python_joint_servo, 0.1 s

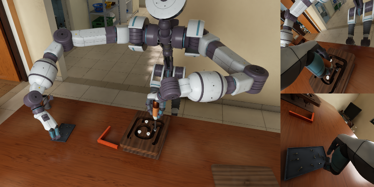R joints 126 64 -124 73 -37 46 104, 763 -513 27, 0 0 -100, 54 84 0, 3, tips 24 42 133, 27 75 135, 8 55 92. L joints 113 42 -81 105 -61 79 112, 610 53 202, 2 -2 -100, 62 79 0, 25, tips 21 -33 153, 34 -78 154, 9 -79 154. Torso joints 395. Base. Camera 1540 242 971, -79 -23 -56, -27 96 -2
right.servo_j([2.205, 1.115, -2.168, 1.278, -0.647, 0.809, 1.812])
right.gripper.move(0.003)
right.move_thumb(0.024, 0.042, 0.133)
right.move_index(0.027, 0.075, 0.135)
right.move_middle(0.008, 0.055, 0.092)
left.servo_j([1.966, 0.736, -1.419, 1.833, -1.069, 1.372, 1.948])
left.gripper.move(0.025)
left.move_thumb(0.021, -0.033, 0.153)
left.move_index(0.034, -0.078, 0.154)
left.move_middle(0.009, -0.079, 0.154)
torso.move(0.395)
base.move(0.000, 0.000, 0.000)

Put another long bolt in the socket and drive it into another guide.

right.servo_j([2.203, 1.170, -2.178, 1.392, -0.749, 0.672, 1.994])
right.gripper.move(0.000)
right.move_thumb(0.024, 0.044, 0.132)
right.move_index(0.027, 0.073, 0.134)
right.move_middle(0.008, 0.055, 0.088)
left.servo_j([1.965, 0.737, -1.419, 1.837, -1.067, 1.373, 1.951])
left.gripper.move(0.010)
left.move_thumb(0.022, -0.060, 0.145)
left.move_index(0.032, -0.066, 0.150)
left.move_middle(0.008, -0.065, 0.148)
torso.move(0.400)
